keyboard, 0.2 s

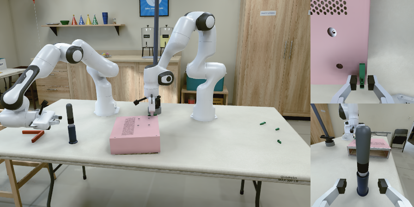R -532 479 1281, 98 9 16, 16 0 -99, 59. L -26 498 1440, 1 100 -1, -3 1 100, 20. Camera 617, 0 29 96, 100 1 0

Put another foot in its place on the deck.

L> d1 r15
